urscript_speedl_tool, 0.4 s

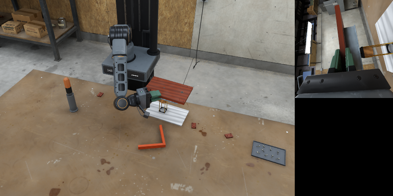R 52 814 979, 94 0 33, 0 100 0, 12. Base. Camera 979, 0 65 76, 100 0 0

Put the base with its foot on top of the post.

speedl(in_tool([0.001, 0.002, 0.000, -0.01, 0.00, 0.00]), a=5)
rq_move(181)
set_base([0.000, 0.000, 0.000])
